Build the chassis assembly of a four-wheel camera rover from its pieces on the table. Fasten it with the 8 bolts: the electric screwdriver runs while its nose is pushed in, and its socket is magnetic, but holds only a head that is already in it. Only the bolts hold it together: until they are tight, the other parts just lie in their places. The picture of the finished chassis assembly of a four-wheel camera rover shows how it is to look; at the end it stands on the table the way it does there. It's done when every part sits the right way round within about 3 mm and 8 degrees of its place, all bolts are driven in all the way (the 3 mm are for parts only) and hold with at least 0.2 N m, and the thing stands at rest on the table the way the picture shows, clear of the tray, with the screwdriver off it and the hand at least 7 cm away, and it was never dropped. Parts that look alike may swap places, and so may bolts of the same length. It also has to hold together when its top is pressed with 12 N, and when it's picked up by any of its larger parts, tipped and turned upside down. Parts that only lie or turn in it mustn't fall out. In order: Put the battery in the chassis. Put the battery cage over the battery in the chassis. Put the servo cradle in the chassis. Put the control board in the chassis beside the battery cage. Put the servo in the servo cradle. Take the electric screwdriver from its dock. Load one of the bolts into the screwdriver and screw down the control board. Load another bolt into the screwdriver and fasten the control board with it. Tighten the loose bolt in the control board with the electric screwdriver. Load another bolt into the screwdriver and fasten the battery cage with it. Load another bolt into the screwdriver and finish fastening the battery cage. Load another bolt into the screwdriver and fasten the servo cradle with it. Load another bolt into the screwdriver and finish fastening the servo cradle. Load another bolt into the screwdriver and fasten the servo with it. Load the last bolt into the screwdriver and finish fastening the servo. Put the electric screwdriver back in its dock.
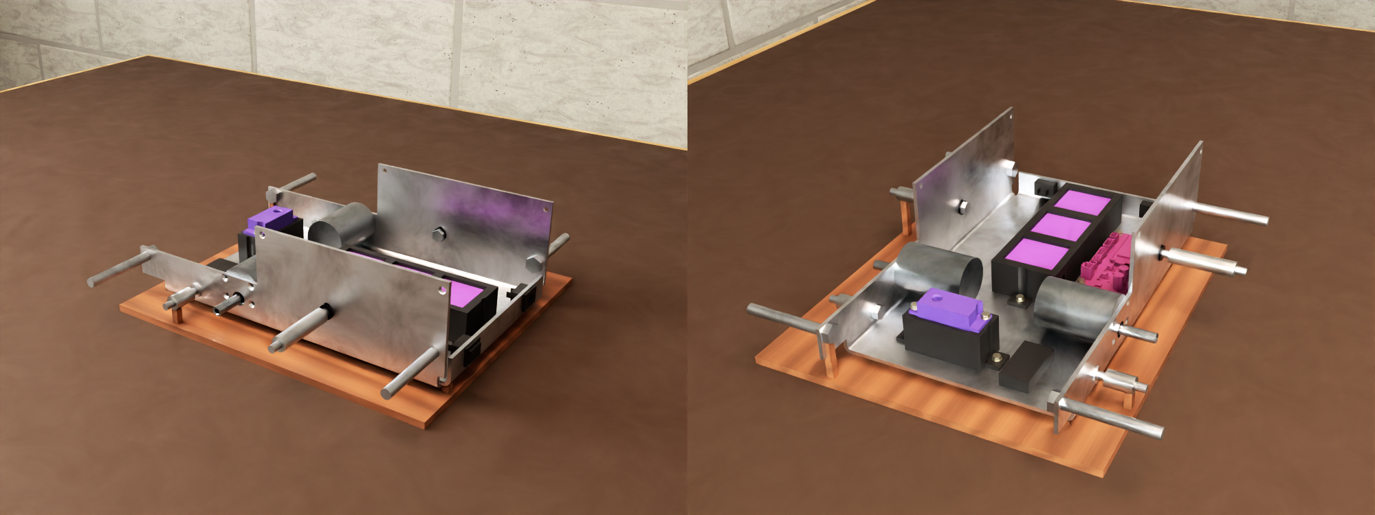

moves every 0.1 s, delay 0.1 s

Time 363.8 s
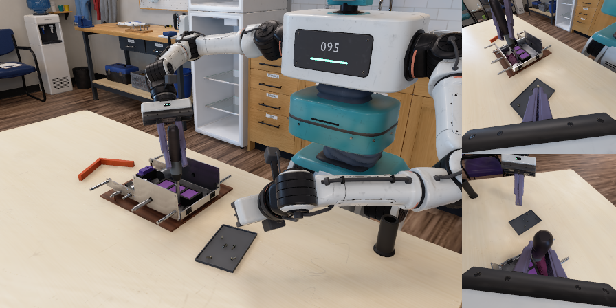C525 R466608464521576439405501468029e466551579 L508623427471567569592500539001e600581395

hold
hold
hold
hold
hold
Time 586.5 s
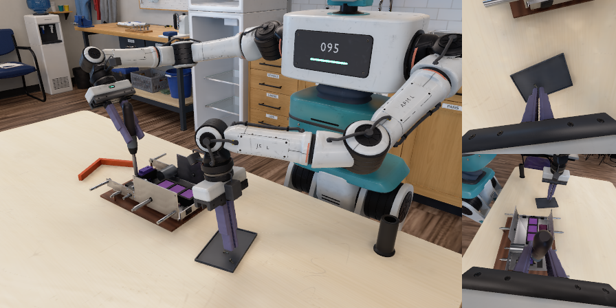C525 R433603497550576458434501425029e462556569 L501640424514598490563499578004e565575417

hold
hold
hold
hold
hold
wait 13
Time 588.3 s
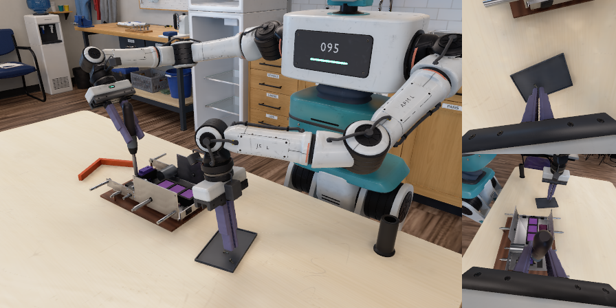C525 R433603497550576458434501425029e462556569 L501640424514598490563499578004e565575417

hold
hold
hold
hold
hold
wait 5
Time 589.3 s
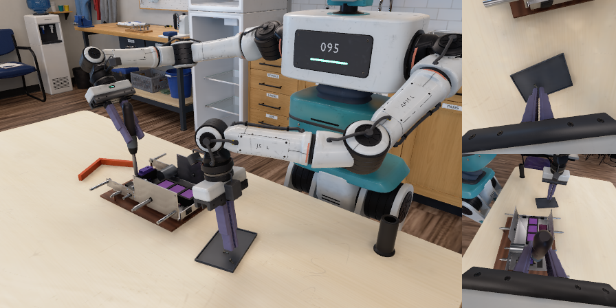C525 R433603497550576458434501425029e462556569 L501640424514598490563499578004e565575417

hold
hold
hold
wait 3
L500500500500499500507
L500501500500496500500
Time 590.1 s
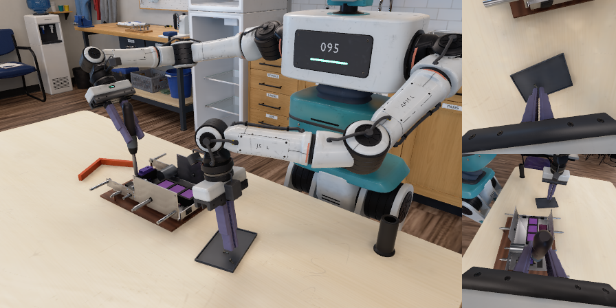C525 R433603497550576458434501425029e462556569 L501640424514598490562499579004e565575417

L500501500500492501500
L500502499501486501500e501500498
Re500497500 L500502498501482502500
L500502498501484502500
L500502499501488501500
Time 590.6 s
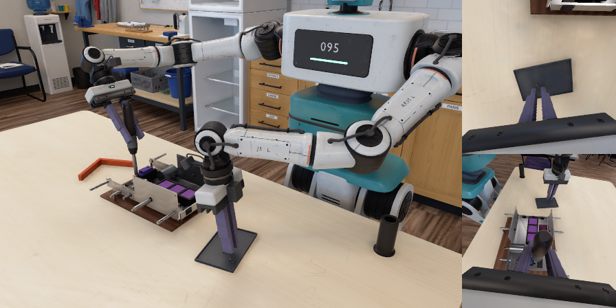C525 R433602497550576458434501425029e462555569 L501641423514599495539499592011e565575416

L500501499500493500500
hold
hold
L500500500
hold
hold
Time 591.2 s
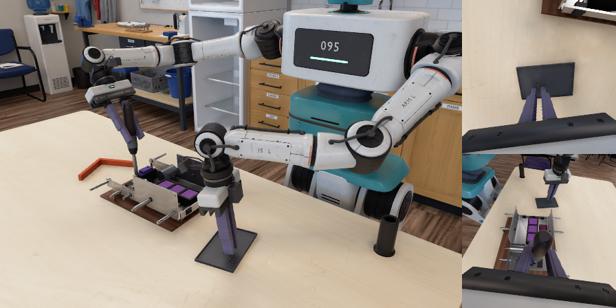C525 R433603497550576458434501425029e462556569 L501641423514599495535500594011e565575417

hold
hold
hold
hold
hold
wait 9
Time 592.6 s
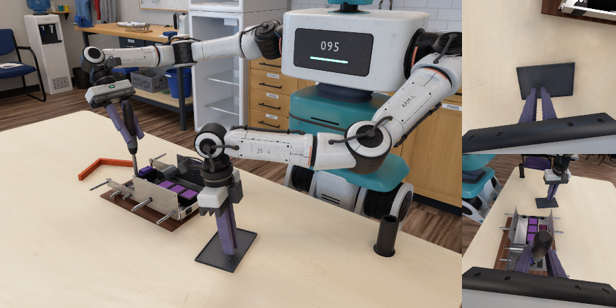C525 R433603497550576458434501425029e462556569 L501641423514599495536499593011e565575417

hold
hold
hold
hold
hold
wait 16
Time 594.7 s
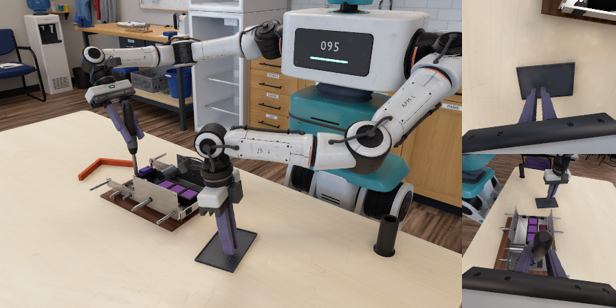C525 R433603497550576458434501425029e462556569 L501641423514599495536499593011e565575417

hold
hold
hold
hold
hold
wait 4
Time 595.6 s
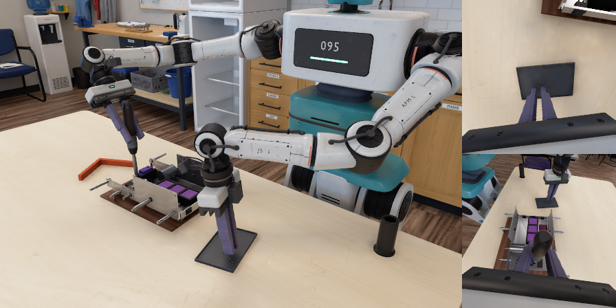C525 R433603497550576458434501425029e462556569 L501641423514599495536499593011e565575417

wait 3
L500501500
R500500500 L500503500
R501504500 L500504500
R501509500 L501505500500501501500
R501509501 L501505500
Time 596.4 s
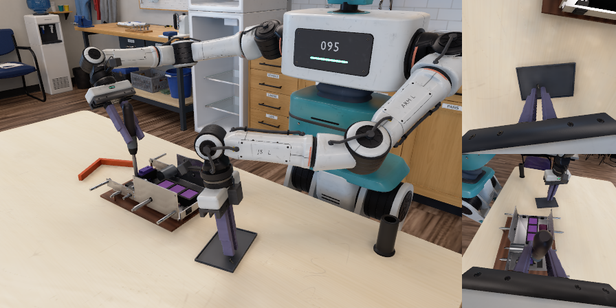C525 R433605497549576457434501425029e462556569 L501642423513599495536500593011e566576417

R501508501 L501504500500500500500
R501505501 L500503499500500500495
R501502501 L500501500500500500500
R500501501
R500502501
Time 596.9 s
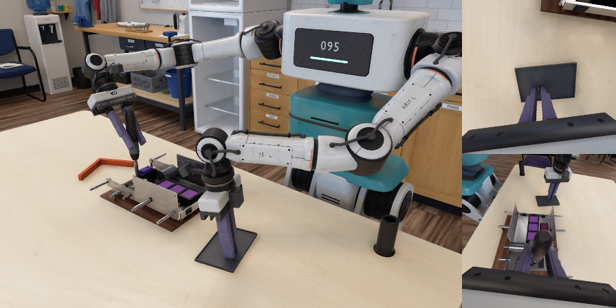C525 R434608497549576457434501425029e462557570 L501644423513599495536500593004e566576417

R500502500
R500500500 L500501499
L500501499500500500495
hold
hold
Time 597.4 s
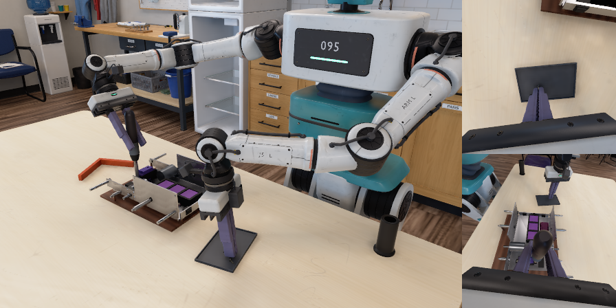C525 R434608497549576457434501425029e462557570 L501644423513599495536500593002e566576417

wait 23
R500500500
R500501500
R500502500
R500502501
hold
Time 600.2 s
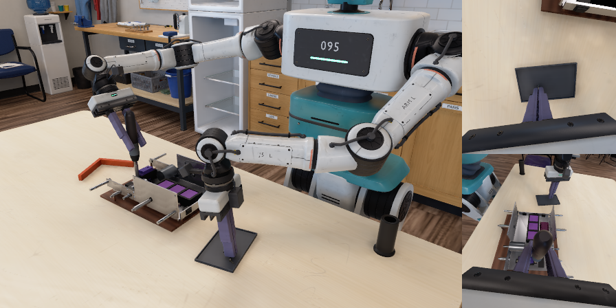C525 R434609497549576457434501425029e462557570 L501644423513599495536500593001e566576417

hold
R500500500
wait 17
R500501500
R500503500
R500505500
R500507500 L500500500
R500507501 L500498500
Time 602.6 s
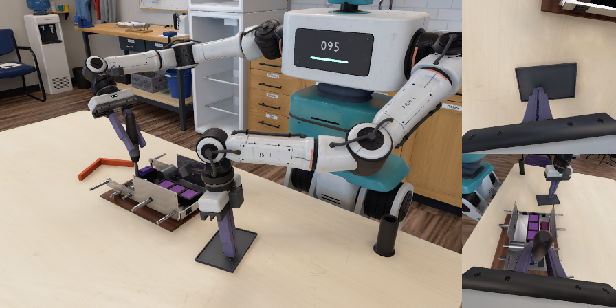C525 R434610497549576457434501425029e462557570 L501644423513599495536500593002e566576417

R500507501 L500496500
L499491500
L499487500501500500500
L500485501503502501500
L502486501506504502500
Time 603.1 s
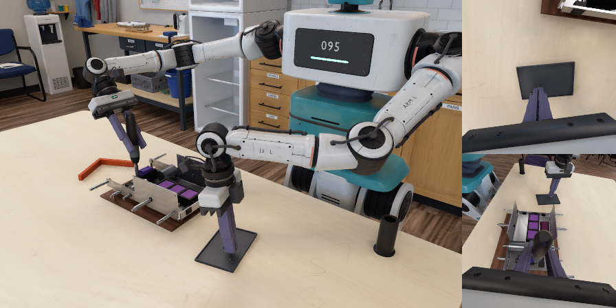C525 R434610498549576457434501425029e462558570 L501639423513599496536499593002e566575415

L503488501508507504500
L502491503510508505500
R500506500 L502494503512509506500
L502495503513510507500
L503494503512511508500
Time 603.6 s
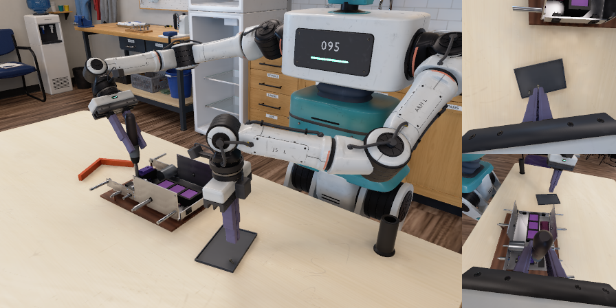C525 R434610498550576457434501425029e462558569 L503633424502599515552486584002e574578409

L503494503512511509500
L502495503512510509500
L502495502512509509500
L503494502511510510500
R500506500 L503494502511510511500
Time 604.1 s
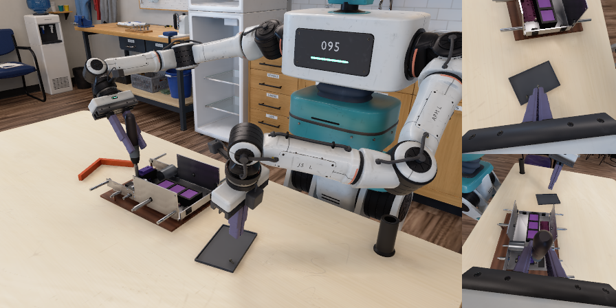C525 R434611497550576457434501425029e462558569 L504630425491593535569480570002e584582404

L503494502510509511500e516508493
L502494502510509511500
L502494503510509511500
R500506500 L502493502510508512500
L503493502510508513500
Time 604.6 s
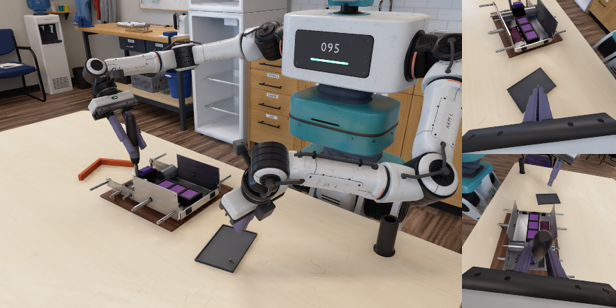C525 R434611497550576457434501425029e462558569 L506627426480582554584485553002e592587402

L504493502509507513500
L503494502508506511500
L502495501507505510500
L501496500505504507500
L501498500503502504500
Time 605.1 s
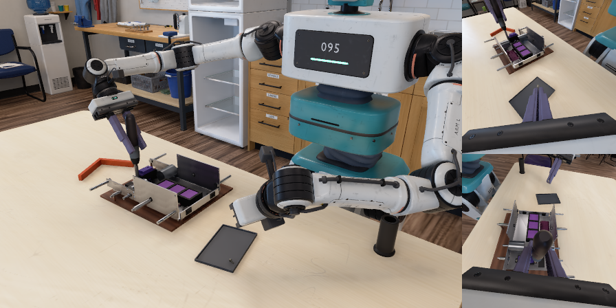C525 R434611497550576457434501425029e462558569 L508624427471567569591497541002e597590403

L500499500501501502500
hold
L499501500
hold
hold
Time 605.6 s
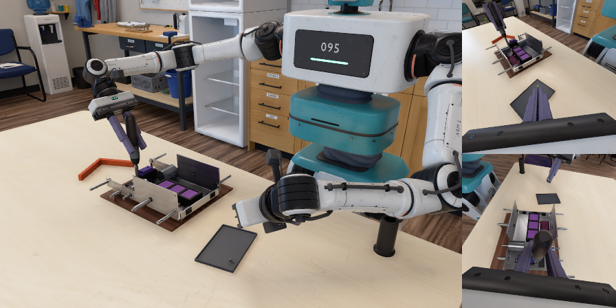C525 R434611497550576458435501424029e462559569 L508624427470565570592499540002e598591403

hold
hold
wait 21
R500504500
R500502500
R500498500
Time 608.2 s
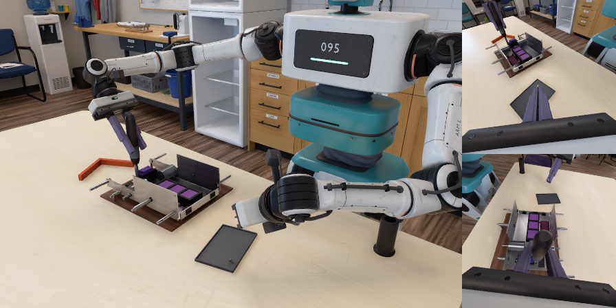C525 R434611497549576457434501425029e462558569 L508624427470565570592499540002e597591403

R500493500
R500488501
R500483501e499492502
R501486500
R500493500
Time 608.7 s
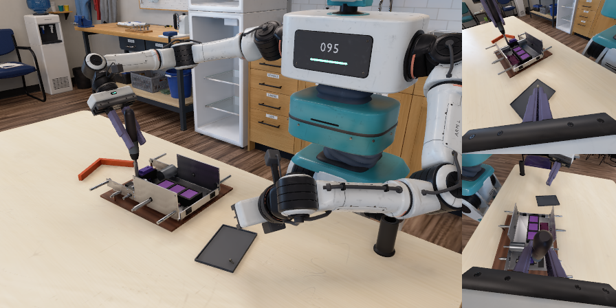C525 R434605497549576457434501425029e462556570 L508624427470565570592499540002e597591403

hold
hold
hold
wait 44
R500498500 L500499500
R500493501 L499497502500498501500
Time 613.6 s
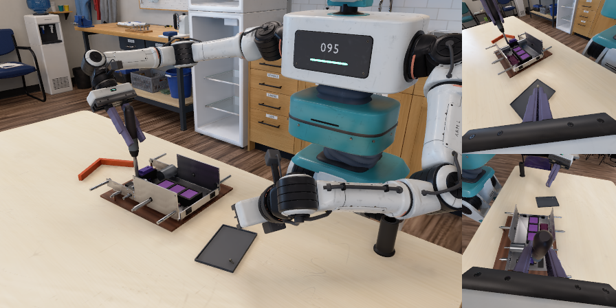C525 R434605497550576457434501425029e462556570 L508623427470565570592499540001e597591403

R500486501 L499494503499496502500
R501477500 L499490505499494502500
R503469497 L499487506500494502500
R509464492499501499500 L499487506500496502500
R517463486498503499500 L499489504500497501500
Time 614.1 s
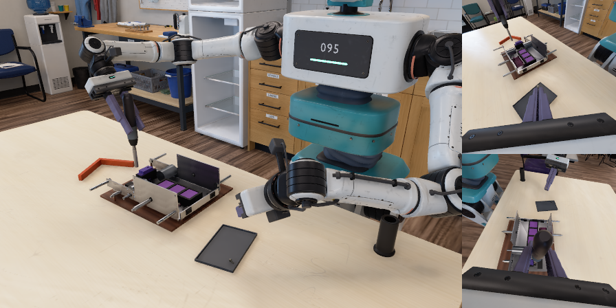C525 R435592496549575457433501425029e462553570 L507618430462565566588503548002e602593403

R525470480497505498500 L499492503
R531478474496506498500 L499495502
R535486470496506497500
R537491467495506497500
R537495466495507496500 L500500500
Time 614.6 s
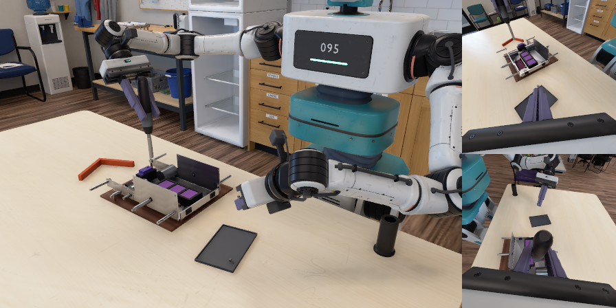C525 R452581481547571447426499433029e464550577 L506616430461565566587503549002e602593403

R538497466495507496500e504494508
R538497465495507496500
R538496465495507497500
R538497465495507497500
R537497466494507496500
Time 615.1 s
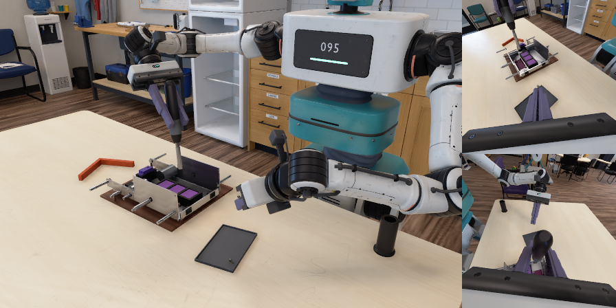C525 R475580461542563434417499445029e465550578 L506616430461565566587503549002e602593403

R536497466494507496500
R536498465495507496500
R535497465495506496500
R534497466494506496500
R532497471495506497500
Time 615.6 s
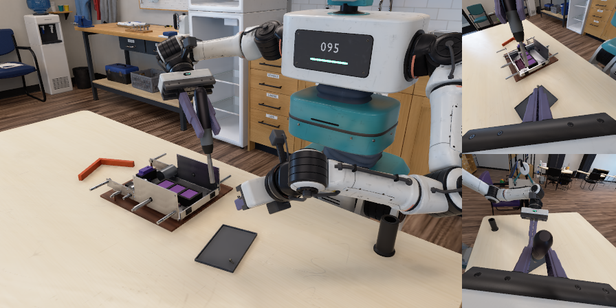C525 R492579444538554425411500454029e462557569 L506616430461565566587503549002e602593403

R529497477496505497500e494509480
R522498484497503498500
R514499491498502499500
R506499496
R502499499 L500499500
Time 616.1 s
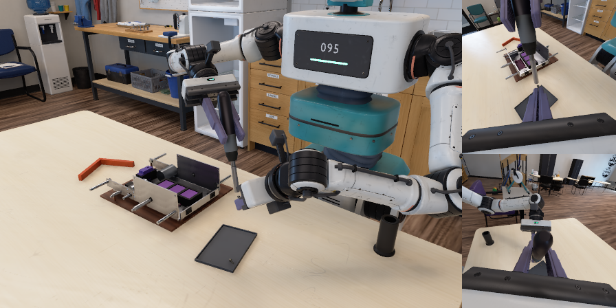C525 R503578437535550421408501460029e460561562 L506616430461565566587503549002e602593403

hold
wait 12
L500499500
L500497500
L500496500
L500496500
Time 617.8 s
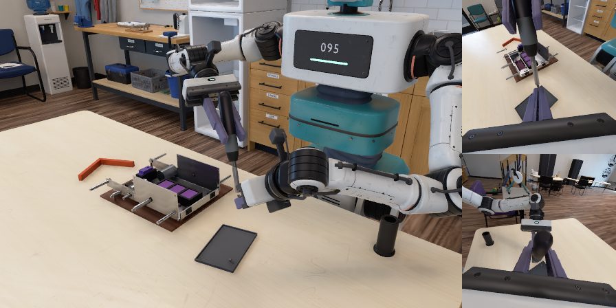C525 R503578437535550421408501460029e460561561 L506615430461565566587503549002e602592402

L500497499
L500497499
L500497500
L500497501
L500497501
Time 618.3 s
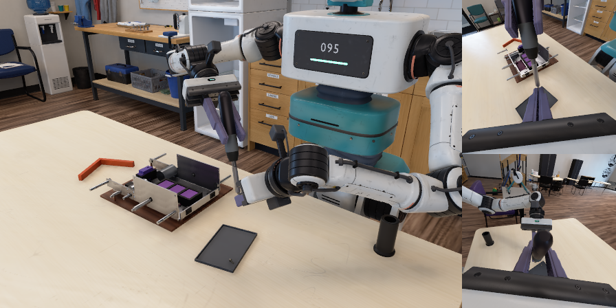C525 R503578437535549421409501460029e460561561 L506613430461565566587503549002e602592402

L499497501
hold
L500499500
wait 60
L500500500500500500514
L500500500500500500508
hold
